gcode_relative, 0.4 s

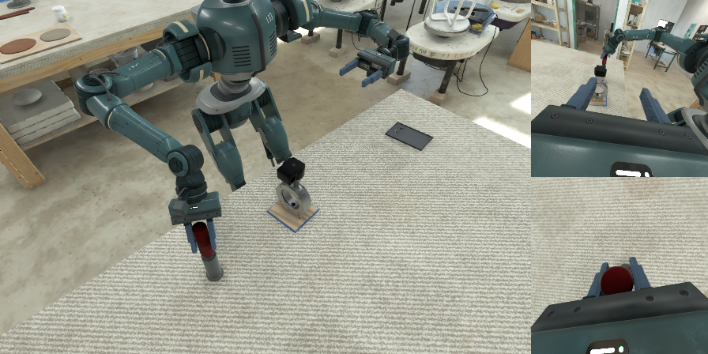R 540 -490 169, 44 -23 -87, -46 -89 0, 35. L 429 134 317, 0 -100 -10, -100 0 0, 77. Base. Camera 976 -605 836, -56 40 -73, 62 78 -5

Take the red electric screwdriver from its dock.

T1 G91 G1 X-0.3 Y0.3 Z23.0 A0.0 B0.0 C0.0 S0.4
T2 G91 G1 X7.8 Y41.3 Z-38.2 A12.4 B-2.5 C-0.7 S65.3
